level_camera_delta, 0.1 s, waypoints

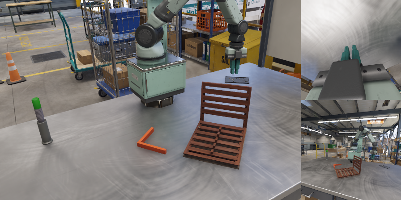R 410 485 1266, -2 100 -9, -100 -2 -3, 11. Camera 656, -3 44 90, 100 6 0

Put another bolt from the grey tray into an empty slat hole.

R542527558494460496500
